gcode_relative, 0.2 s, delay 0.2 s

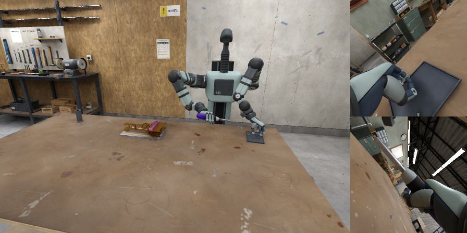R 555 -106 89, 71 11 -69, 61 38 69, 0, tips 29 53 87, 16 30 59, 5 30 58, -8 27 53. L 500 189 15, 26 -4 -96, -32 -95 -5, 0, tips 15 -32 90, 16 -43 91, 5 -38 53, -8 -36 47. Base. Camera 1618 -159 526, -93 -14 -34, -14 99 0

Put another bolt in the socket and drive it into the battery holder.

T2 G91 G1 X0.2 Y-1.5 Z-0.7 A0.1 B0.1 C-5.6 S0.0
